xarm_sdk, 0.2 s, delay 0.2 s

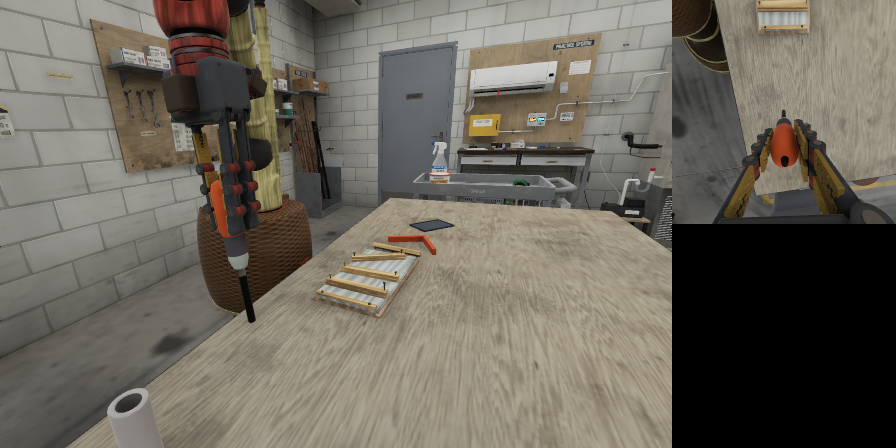R 420 -528 1040, 6 -1 -100, 100 -8 6, 33. Base. Camera 712 -817 1141, -41 86 -29, 91 42 -3
arm.set_servo_cartesian([419.7, -527.9, 1039.8, 176.4, 0.5, 85.6])
arm.set_gripper_position(216)
base.move(0.0, 0.0, 0.0)

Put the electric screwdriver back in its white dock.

arm.set_servo_cartesian([402.6, -620.1, 1048.7, 179.4, 1.7, 85.6])
arm.set_gripper_position(0)
